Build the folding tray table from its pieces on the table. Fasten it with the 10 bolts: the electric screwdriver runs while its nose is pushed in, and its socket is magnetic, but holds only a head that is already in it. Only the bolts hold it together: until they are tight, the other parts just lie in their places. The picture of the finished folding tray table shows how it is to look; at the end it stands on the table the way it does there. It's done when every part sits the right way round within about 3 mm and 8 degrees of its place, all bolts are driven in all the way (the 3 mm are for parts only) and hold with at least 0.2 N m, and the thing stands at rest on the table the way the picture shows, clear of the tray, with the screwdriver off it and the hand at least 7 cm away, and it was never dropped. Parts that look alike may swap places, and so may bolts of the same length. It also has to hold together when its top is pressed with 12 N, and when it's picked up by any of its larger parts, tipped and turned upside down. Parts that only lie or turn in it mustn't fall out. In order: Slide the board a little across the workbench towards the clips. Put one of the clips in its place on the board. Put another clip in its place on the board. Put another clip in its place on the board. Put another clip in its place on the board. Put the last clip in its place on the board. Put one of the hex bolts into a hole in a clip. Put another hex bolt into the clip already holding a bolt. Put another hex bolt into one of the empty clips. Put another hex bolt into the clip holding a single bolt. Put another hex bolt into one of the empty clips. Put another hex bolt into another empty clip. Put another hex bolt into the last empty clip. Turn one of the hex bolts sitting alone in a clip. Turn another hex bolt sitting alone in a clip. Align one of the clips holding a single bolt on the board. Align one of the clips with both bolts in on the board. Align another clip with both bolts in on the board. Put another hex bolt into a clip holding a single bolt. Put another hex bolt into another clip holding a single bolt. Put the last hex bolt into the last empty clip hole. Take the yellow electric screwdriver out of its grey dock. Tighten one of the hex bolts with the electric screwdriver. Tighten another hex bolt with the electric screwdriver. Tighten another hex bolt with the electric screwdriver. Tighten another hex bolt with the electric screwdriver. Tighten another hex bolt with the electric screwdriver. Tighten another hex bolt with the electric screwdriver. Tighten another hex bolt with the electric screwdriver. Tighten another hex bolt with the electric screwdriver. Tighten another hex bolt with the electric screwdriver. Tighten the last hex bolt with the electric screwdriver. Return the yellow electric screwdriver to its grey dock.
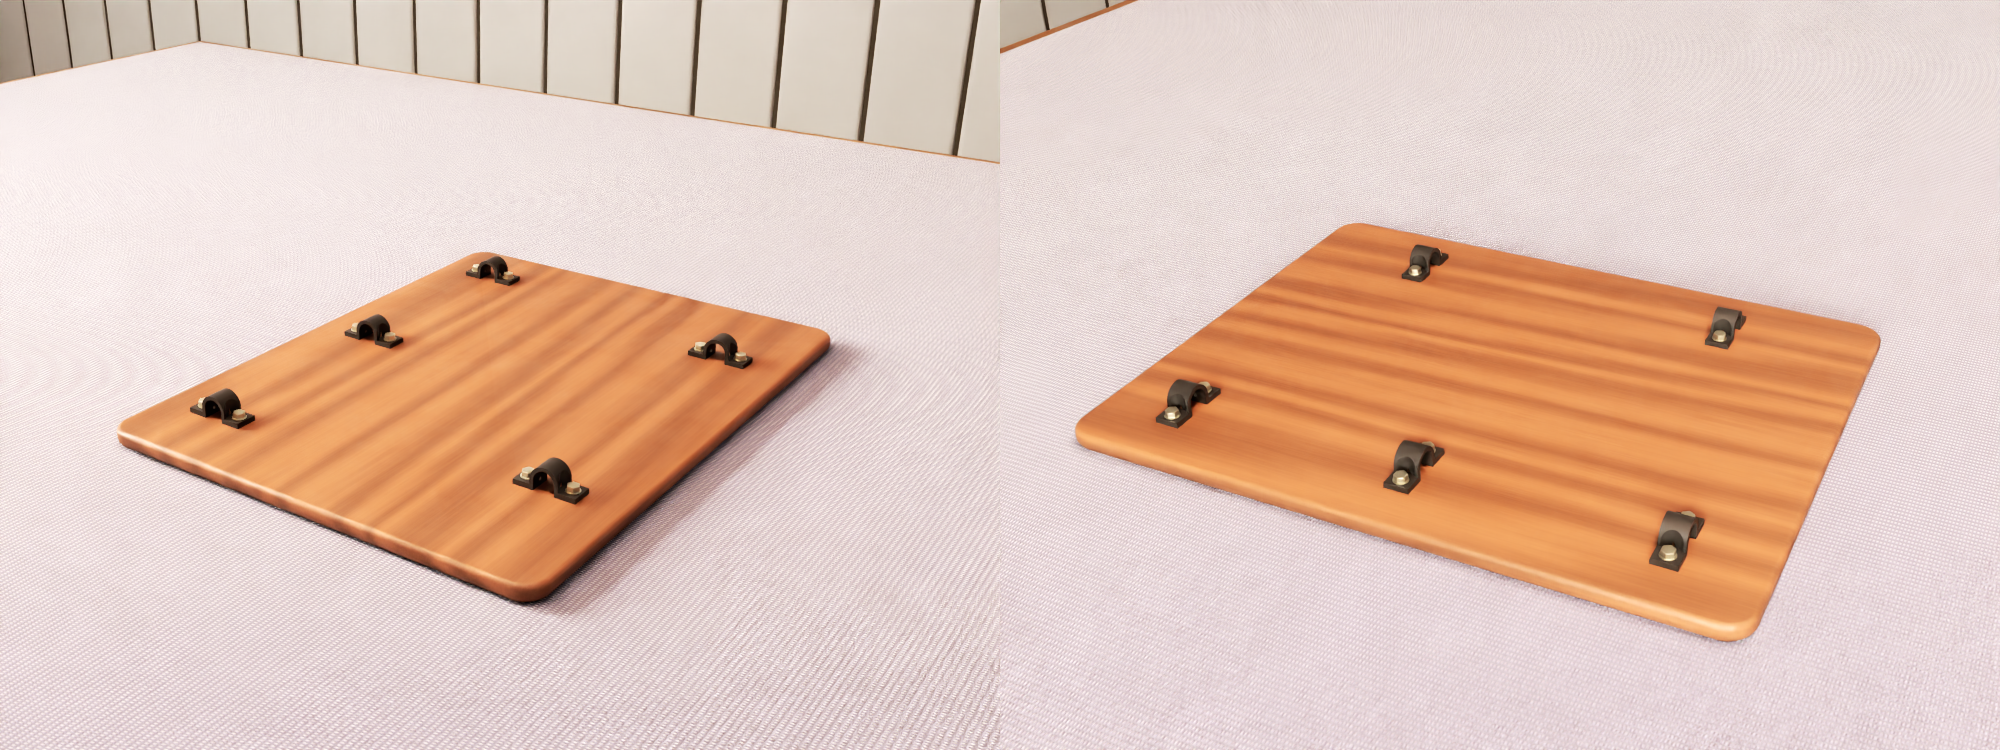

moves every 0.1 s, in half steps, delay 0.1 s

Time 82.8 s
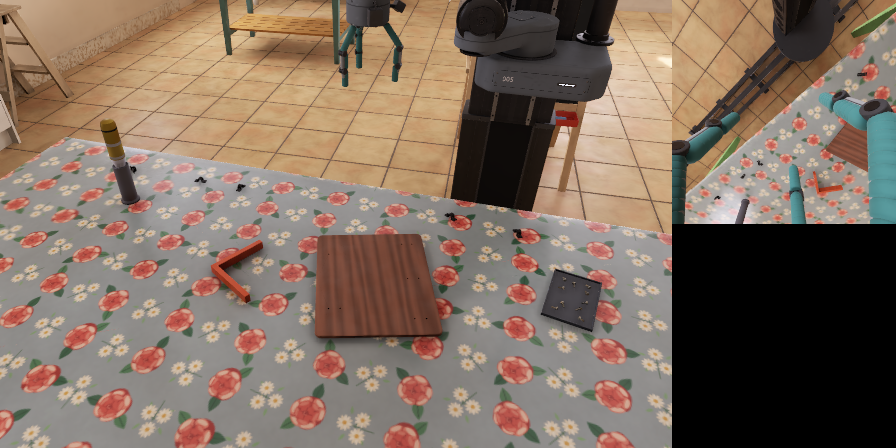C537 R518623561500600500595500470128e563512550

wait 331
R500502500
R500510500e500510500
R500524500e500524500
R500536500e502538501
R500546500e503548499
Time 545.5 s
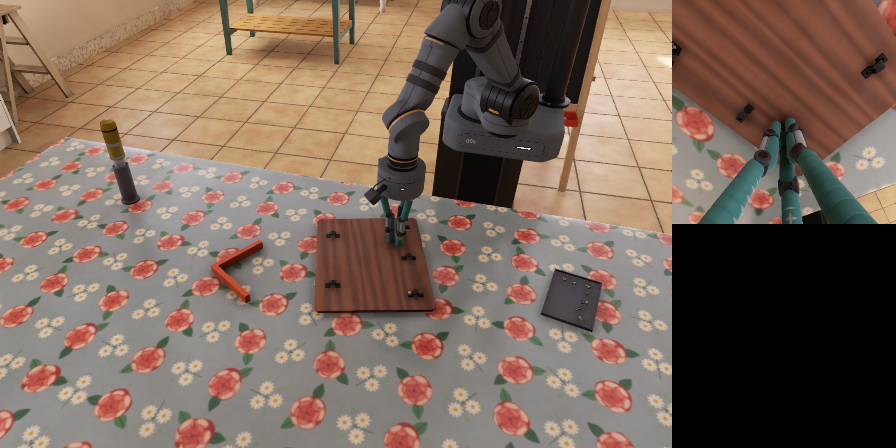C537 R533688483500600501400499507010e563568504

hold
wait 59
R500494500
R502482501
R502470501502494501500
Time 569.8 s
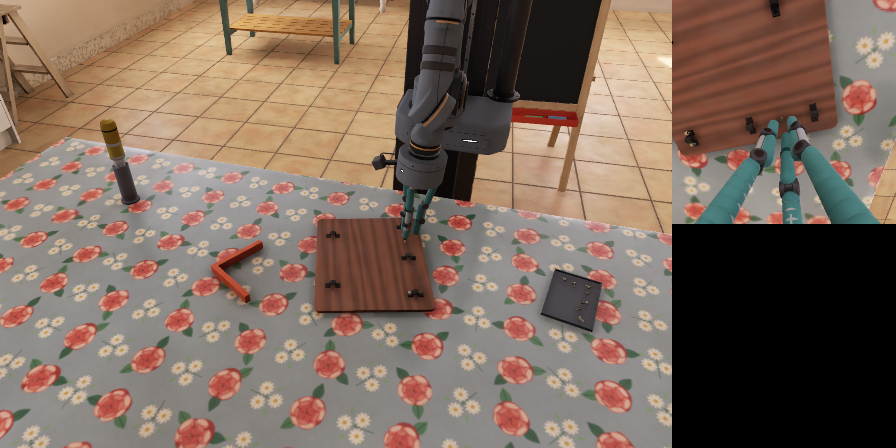C537 R541682484493600501449496586018e555559514

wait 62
R500504500
R499516497
R501528496497500501500
R502526494
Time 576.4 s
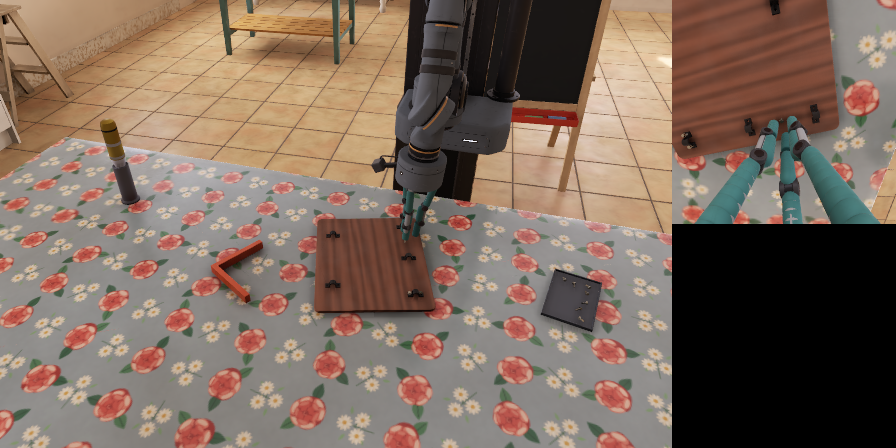C537 R541686483492600500449496586018e554560511

R503512499
R500502500
R500500500
hold
hold
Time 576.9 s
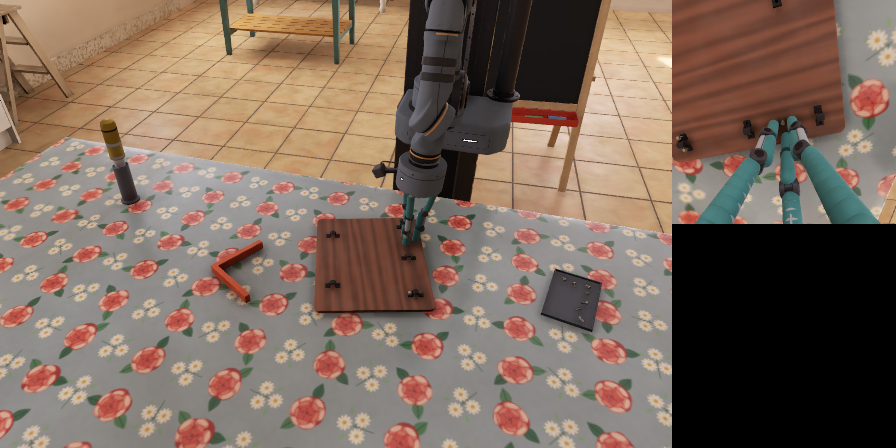C537 R541687483492600499449497586018e554561509

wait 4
R500500500500500500490
hold
hold
hold
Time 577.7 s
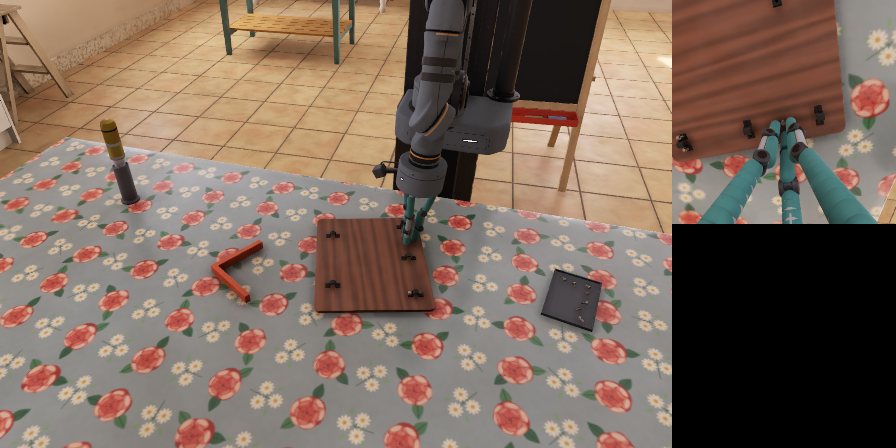C537 R541687483492600499449497586010e554561509

hold
hold
hold
hold
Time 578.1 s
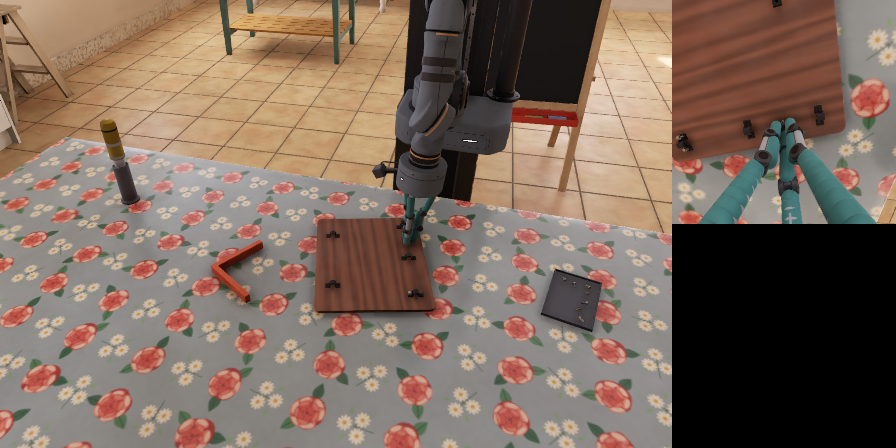C537 R541687483492600499449497586009e554561509

hold
hold
hold
hold
hold
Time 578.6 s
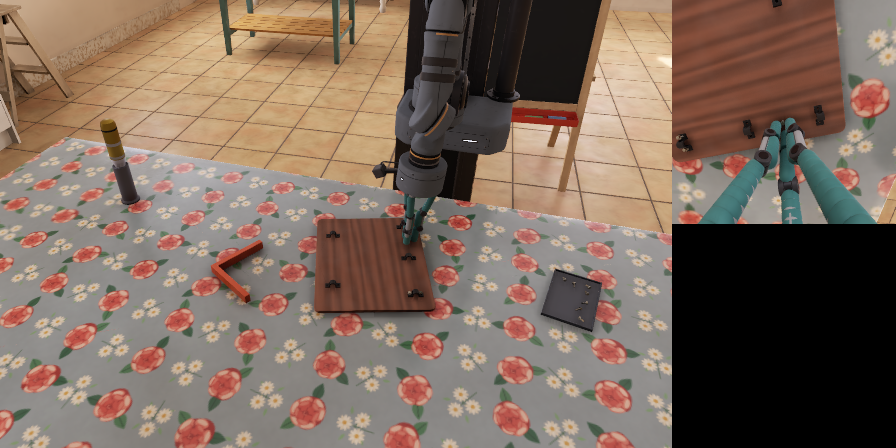C537 R541687483492600499449497586009e554561509

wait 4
R500494500
R499484502
R504476487
R511472459
R516482444
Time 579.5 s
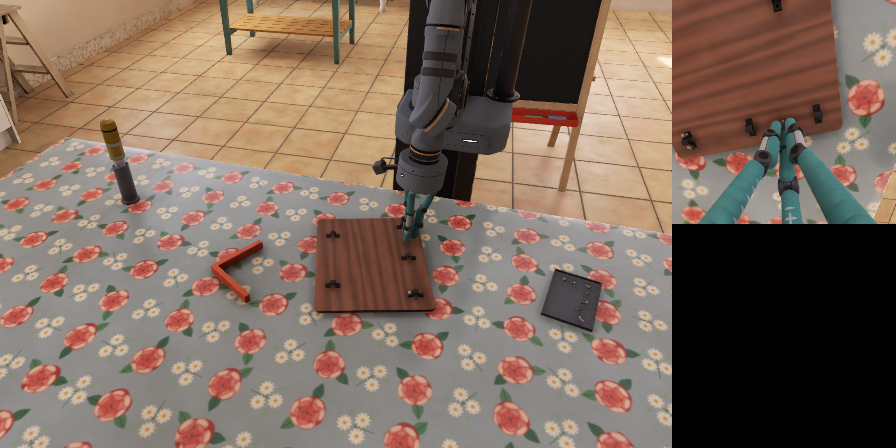C537 R541683481492600499450497586009e556560512

R518496443503500499500
R514504454
R508504469
R504502482
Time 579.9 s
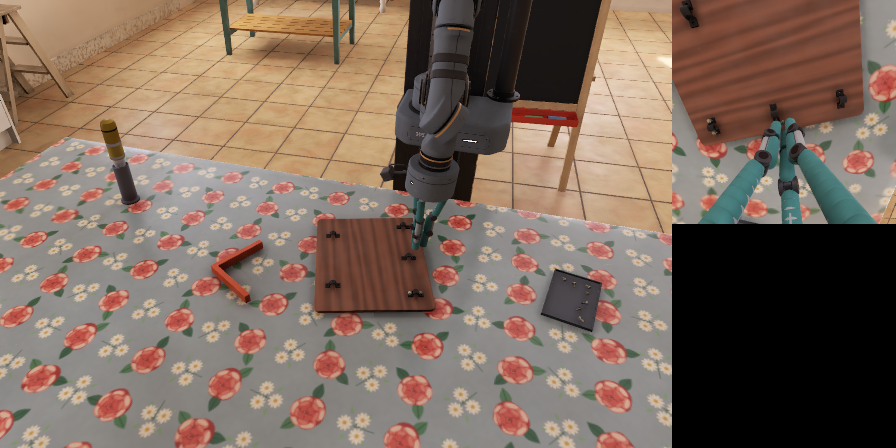C537 R545682469492600501450495586009e557563505

hold
hold
R499500502498500499500
hold
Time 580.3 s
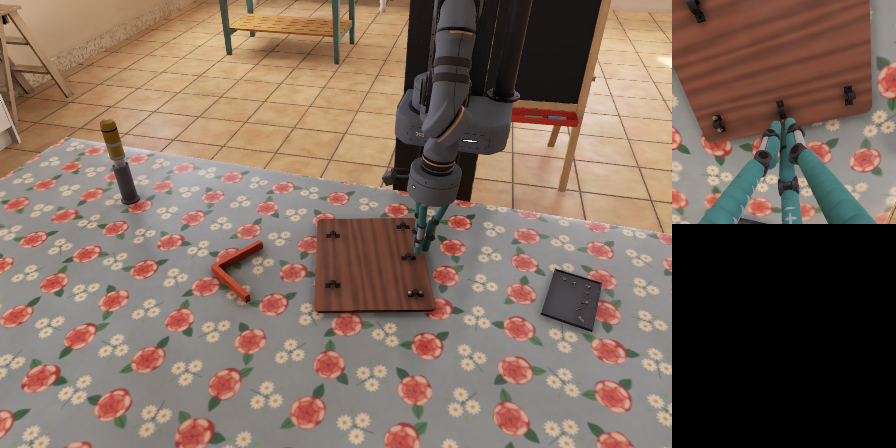C537 R545682468493600500449496586009e557563505

hold
hold
hold
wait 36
R498510499
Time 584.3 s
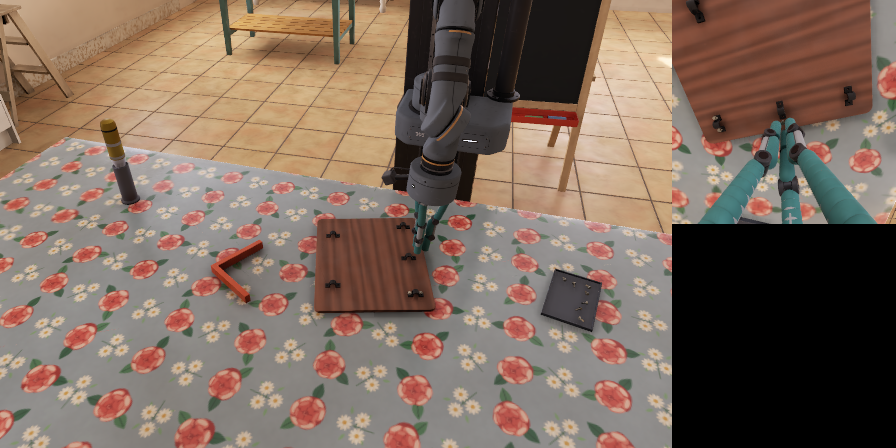C537 R545682469493600500449497586009e557563505

R498520499
R498522499
R498512499
hold
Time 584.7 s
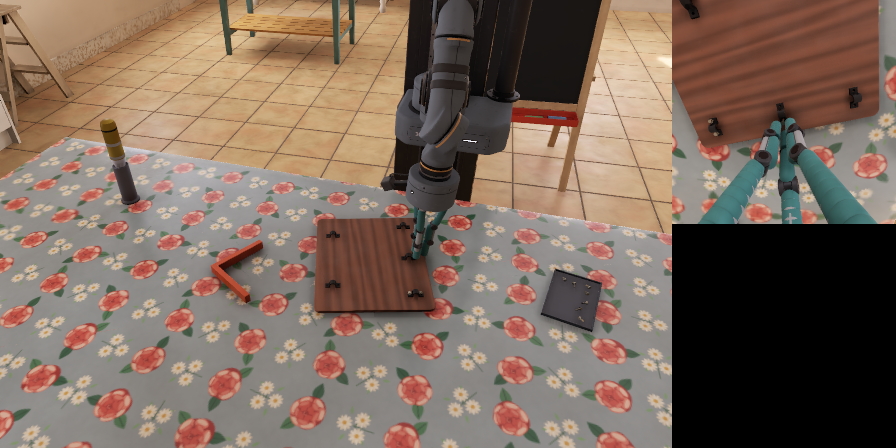C537 R545686468493600500449496586009e556564503

hold
hold
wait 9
R500506500
R500510500e496510501
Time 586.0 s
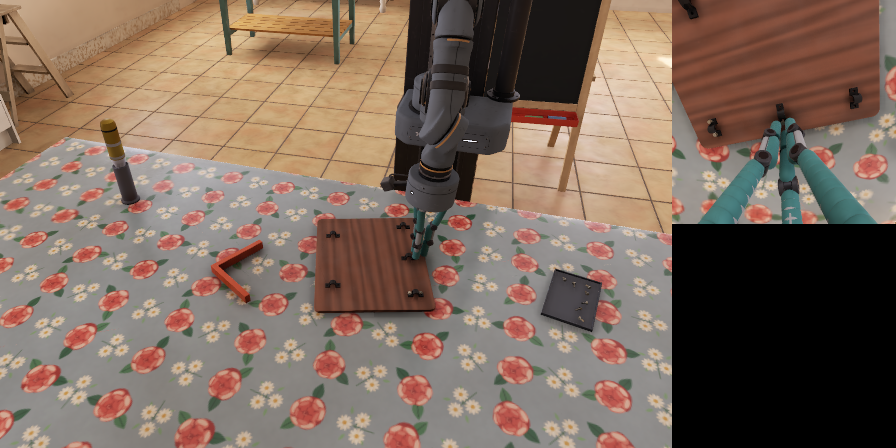C537 R544686469493600500449497586009e556565502

R500510500
hold
hold
hold
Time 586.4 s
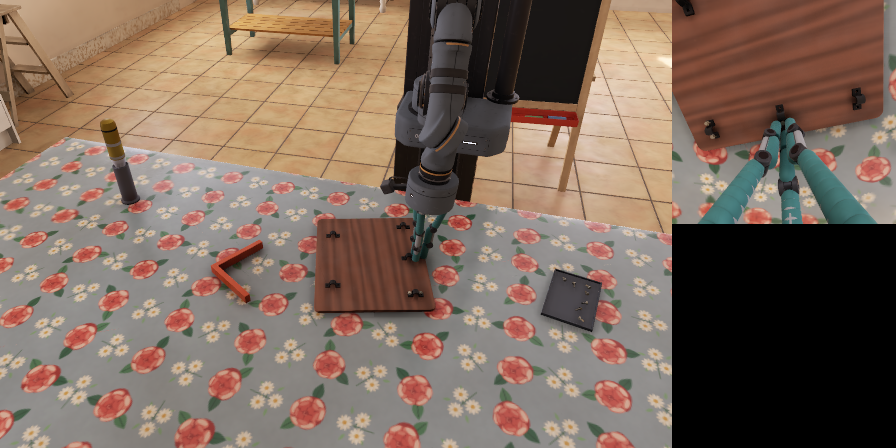C537 R545687469493600500449497586009e556566503

R500500500
hold
hold
hold
hold
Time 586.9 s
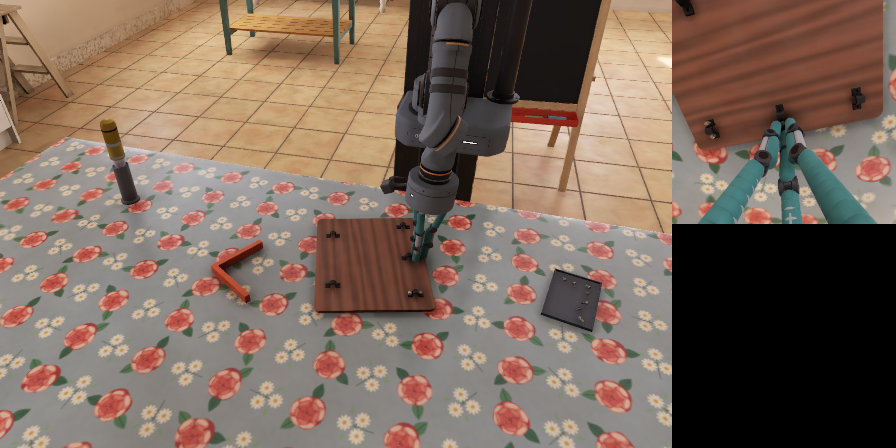C537 R545687469493600500449497586009e556566503

hold
R500500500500500500509
hold
hold
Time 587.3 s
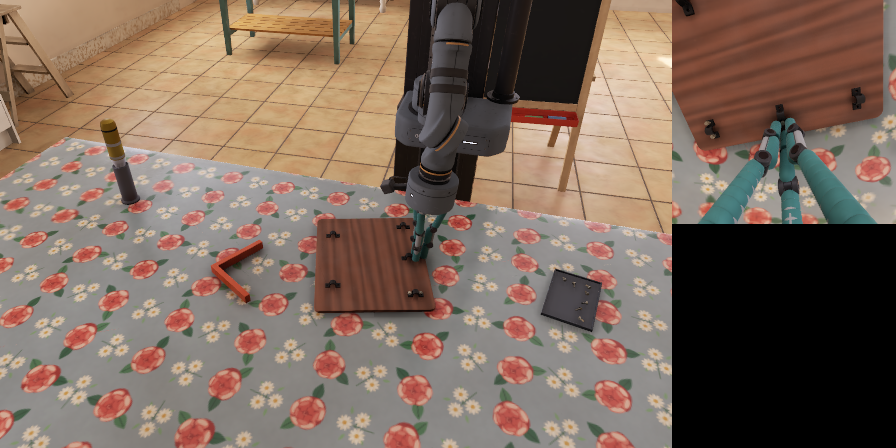C537 R545687469493600500449497586015e556566503

hold
hold
hold
hold
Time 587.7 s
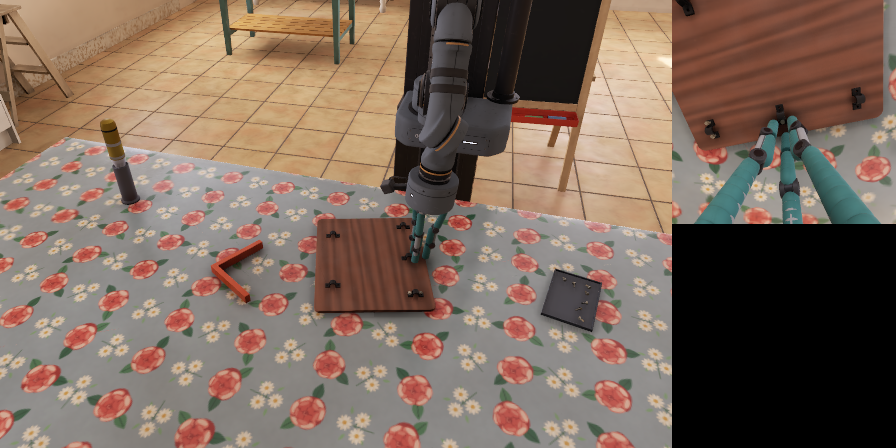C537 R545687469493600500449497586018e556566503

hold
hold
hold
hold
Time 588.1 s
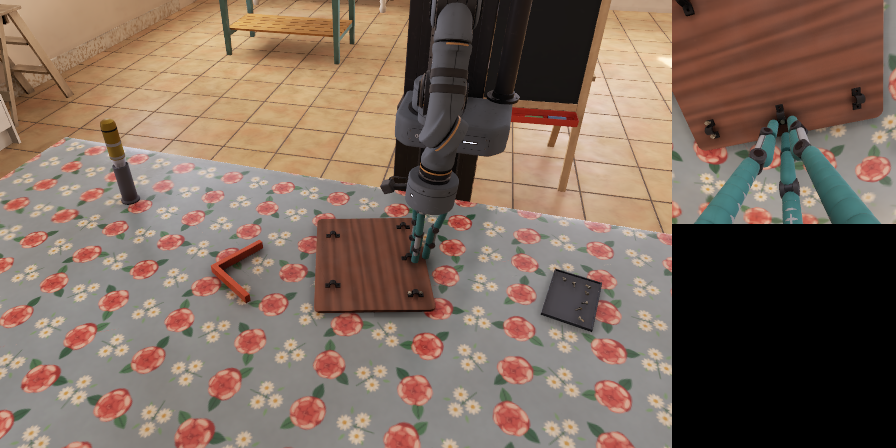C537 R545687469493600500449497586018e556566503

hold
hold
hold
hold
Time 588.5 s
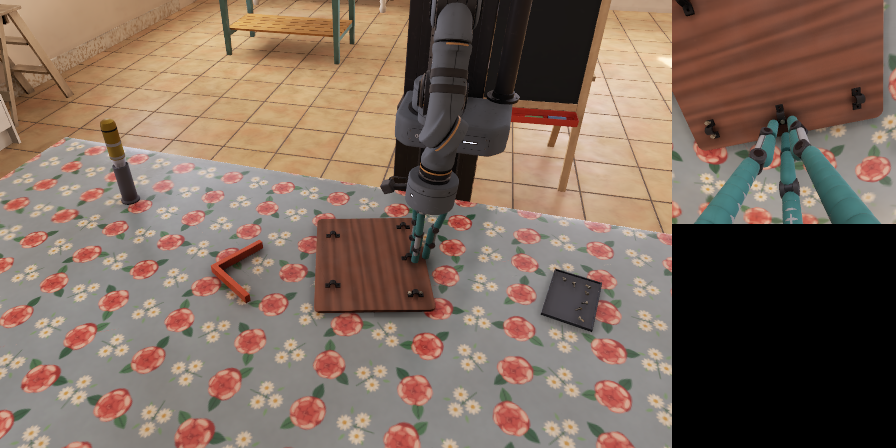C537 R545687469493600500449497586018e556566503

hold
hold
hold
hold
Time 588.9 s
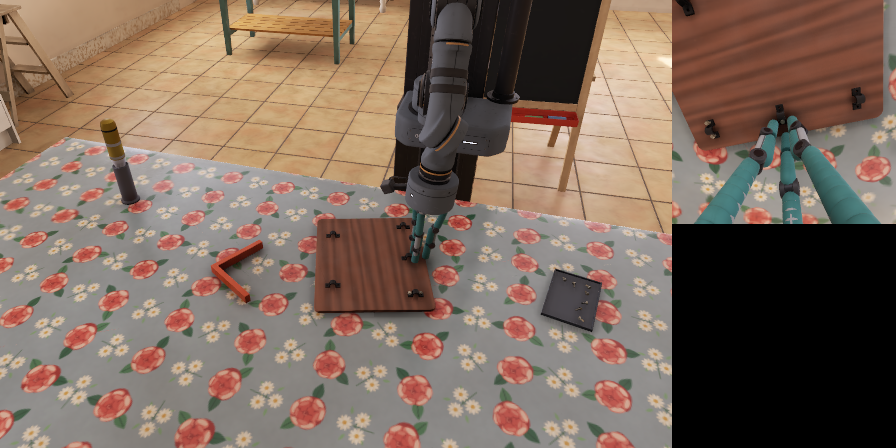C537 R545687469493600500449497586018e556566503

hold
hold
hold
hold
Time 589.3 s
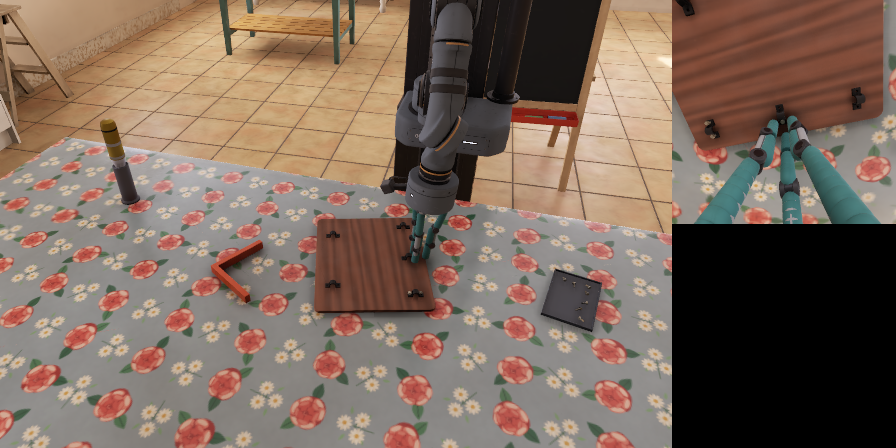C537 R545687469493600500449497586018e556566503

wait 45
R500492500
R500480500
R517472493498512499500
R541472484497532497496
R565480474497550497500
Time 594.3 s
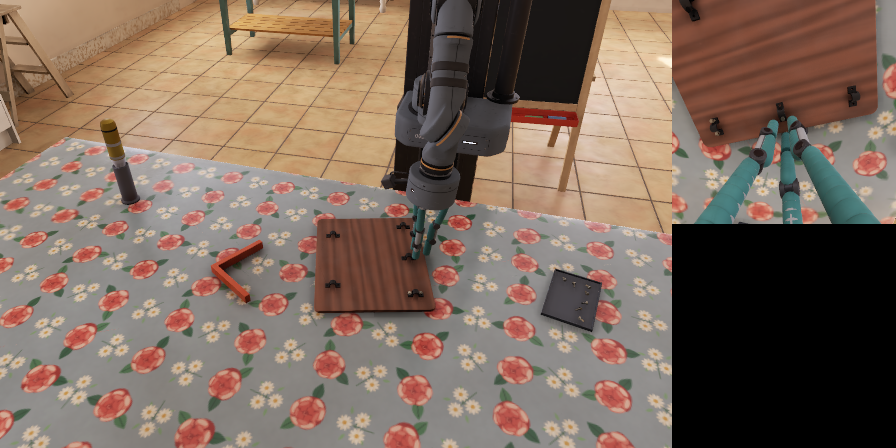C537 R548682467494600499459498591017e559564506

R580490466497562495500
R585498464497568495500
R587502464495570494500
R590502461495572494500
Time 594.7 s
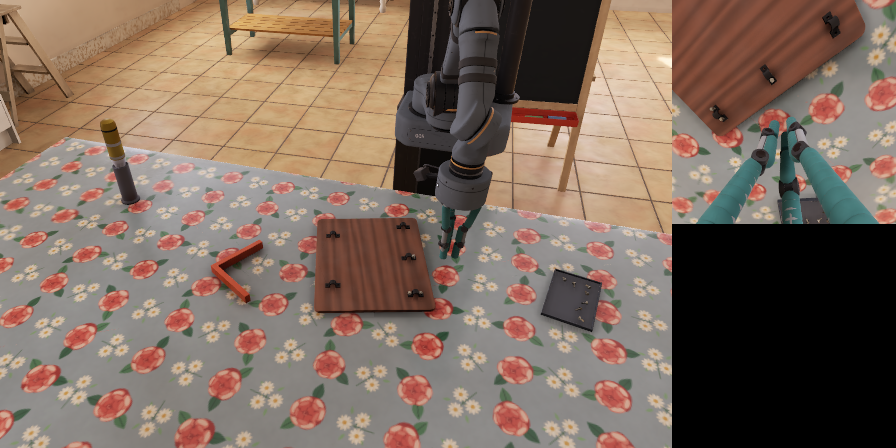C537 R564681461496600499501501600014e570565502

R590502459496572492500
R589504457498570493500
R588504461498570493500
R587502463498570493500
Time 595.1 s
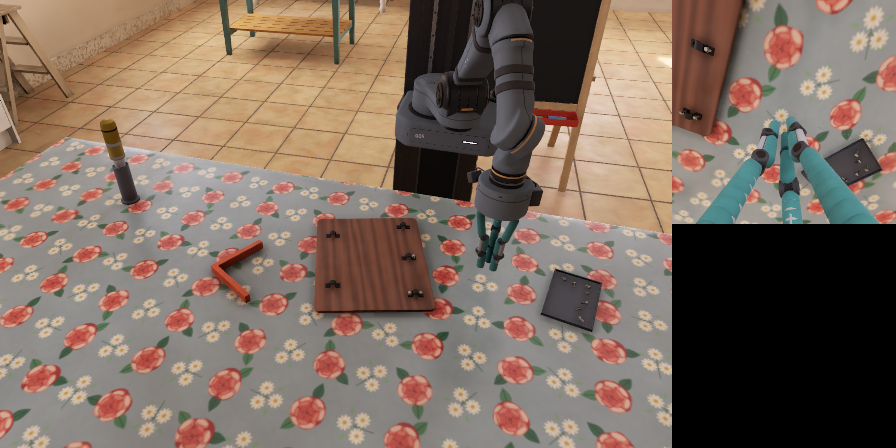C537 R586682451500600498557501582014e581570497

R583502461498572493500
R582502459500572494500
R584502459500570494500
R588502461500568492500
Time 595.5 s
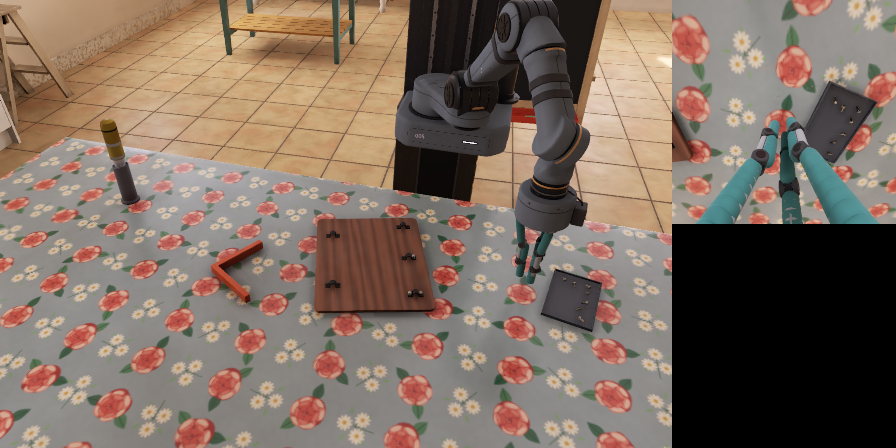C537 R602682444503600498588499547014e592576493

R587502464500568492500
R577502468500562494500
R563502472500552494500
R546500479500538494500
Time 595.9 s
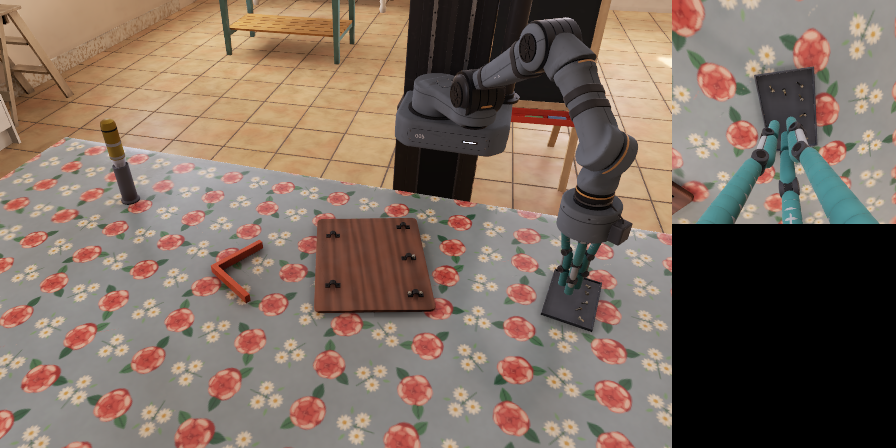C537 R621683436506600497600494496014e601584489

R530500486499524496500
R517500493499514497500
hold
hold
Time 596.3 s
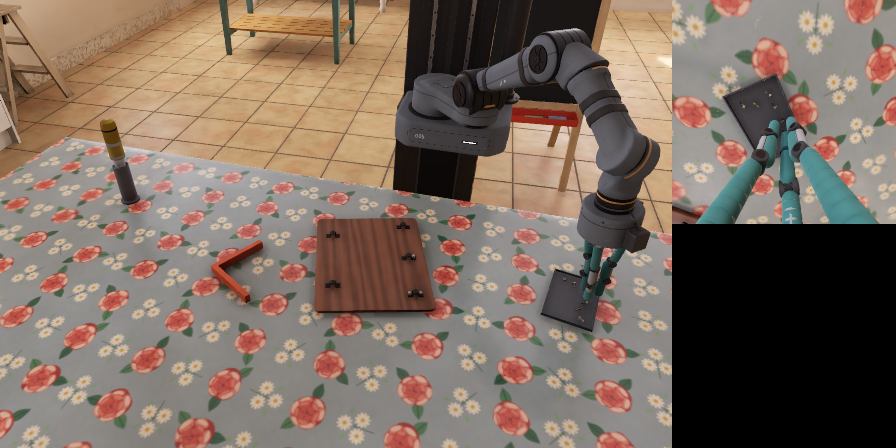C537 R625683434507600496598492484014e604585489

hold
hold
hold
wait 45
R503510499
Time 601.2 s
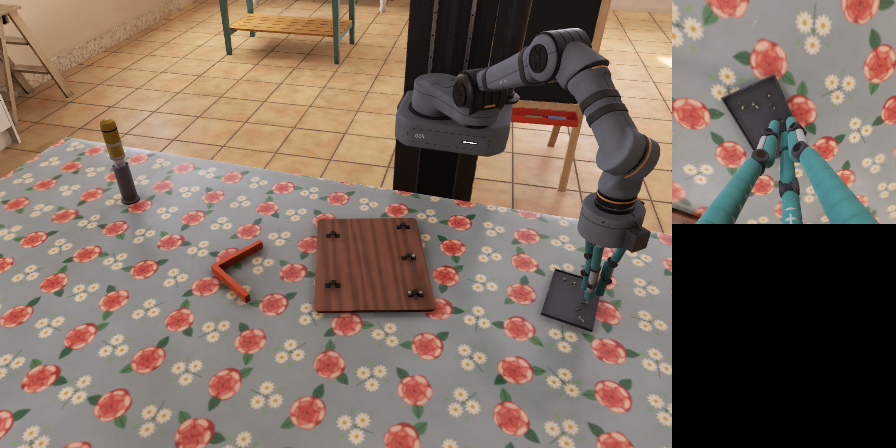C537 R625683434507600496598492484014e603585489

R508532500
R510544501501502498500e514524494
R506530500
hold
